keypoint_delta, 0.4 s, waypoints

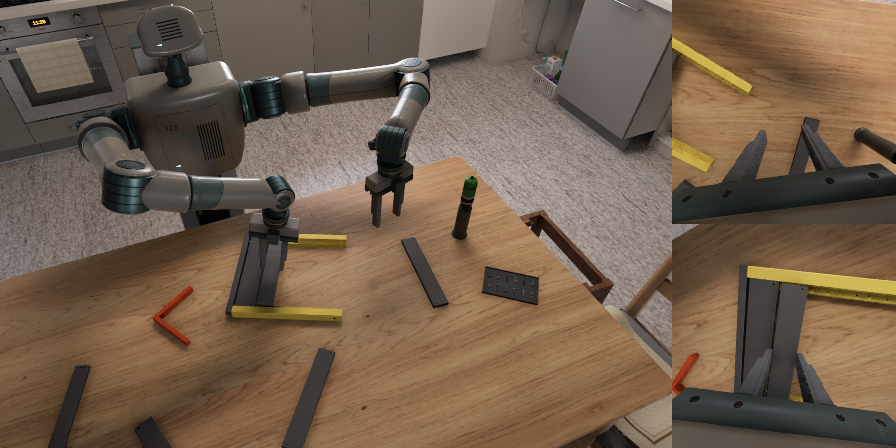R -197 1057 896, -15 99 -4, 99 15 -6, 43. L 125 973 995, 0 100 1, 80 -1 59, 64. Base. Camera 1114, -1 71 71, 100 2 0

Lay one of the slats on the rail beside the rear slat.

R496506506509501500490498501 L500500500
